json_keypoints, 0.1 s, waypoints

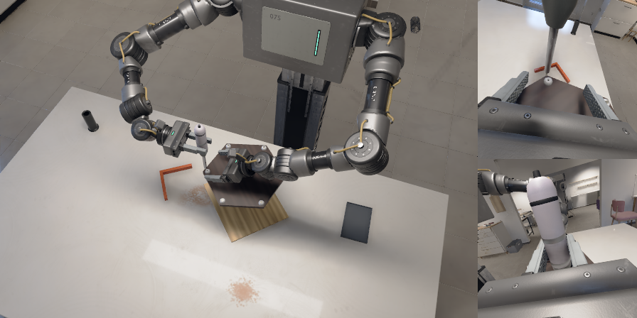R 502 -146 364, -9 100 0, 100 9 0, 34. L 481 -132 232, 1 -87 -49, -100 -1 0, 100. Base. Camera 1138 277 1402, -50 -24 -83, -40 92 -3
{"right": {"points": [512.5, -266.0, 363.5, 475.2, -148.8, 363.7, 529.1, -144.1, 363.7]}, "left": {"points": [479.9, -26.8, 290.5, 420.9, -132.2, 232.1, 540.8, -131.0, 231.9]}, "base": [0.0, 0.0, 0.000]}

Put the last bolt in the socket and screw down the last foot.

{"right": {"points": [512.7, -265.8, 359.6, 491.4, -147.3, 359.5, 511.4, -145.4, 359.5]}, "left": {"points": [479.7, -26.7, 290.8, 420.7, -132.2, 232.7, 540.6, -131.0, 232.5]}, "base": [0.0, 0.1, 0.001]}
